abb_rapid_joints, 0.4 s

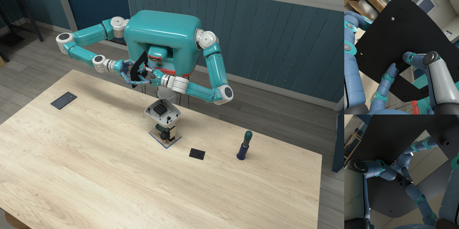R joints 72 60 -68 121 6 15 81, 384 0 391, 0 100 0, 0 0 100, 24, tips 0 -19 111, 95 0 110, 0 19 111, -96 0 109. L joints 44 34 -25 111 -62 49 -44, 401 14 392, -10 -99 3, 1 3 100, 12, tips 0 12 123, 76 0 122, 0 -13 123, -85 0 118. Torso joints 446. Base. Camera 1210 449 1079, -64 -22 -74, -31 95 -1
T_ROB_R: MoveAbsJ [72.0,60.4,-68.1,121.1,5.7,15.2,80.8], vmax, fine, tool0;
T_ROB_R: g_MoveTo 23.9;
T_ROB_R: Set_thumb [0.0,-18.8,110.7];
T_ROB_R: Set_index [94.8,0.0,109.8];
T_ROB_R: Set_middle [0.0,18.5,111.0];
T_ROB_R: Set_ring [-95.8,0.0,109.0];
T_ROB_L: MoveAbsJ [44.0,34.5,-25.2,111.2,-62.1,49.4,-44.0], vmax, fine, tool0;
T_ROB_L: g_MoveTo 11.7;
T_ROB_L: Set_thumb [0.0,11.8,122.5];
T_ROB_L: Set_index [75.7,0.0,121.5];
T_ROB_L: Set_middle [0.0,-13.3,122.8];
T_ROB_L: Set_ring [-84.7,0.0,117.7];
Set_torso [445.9];
Set_base [0.0,0.0,0.0];

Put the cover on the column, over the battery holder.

T_ROB_R: MoveAbsJ [71.8,61.1,-68.0,121.0,5.8,16.0,80.8], vmax, fine, tool0;
T_ROB_R: Set_thumb [0.0,-18.7,110.7];
T_ROB_R: Set_index [96.9,0.0,107.8];
T_ROB_R: Set_middle [0.0,18.6,111.0];
T_ROB_R: Set_ring [-97.0,0.0,108.5];
T_ROB_L: MoveAbsJ [44.0,34.5,-25.2,111.2,-62.1,49.3,-43.9], vmax, fine, tool0;
T_ROB_L: g_MoveTo 0.5;
T_ROB_L: Set_thumb [0.0,-6.5,110.9];
T_ROB_L: Set_index [75.6,0.0,121.5];
T_ROB_L: Set_middle [0.0,14.1,104.0];
T_ROB_L: Set_ring [-85.0,0.0,117.9];
Set_base [0.1,0.0,0.0];
